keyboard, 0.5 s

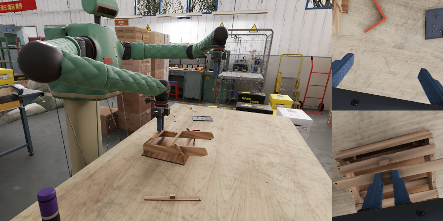R -19 378 920, 0 100 1, 38 0 93, 17. L 295 114 1141, 0 100 1, 36 0 93, 110. Camera 1248, 1 29 96, 100 -3 0

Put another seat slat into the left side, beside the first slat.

R> f8 s2 x17
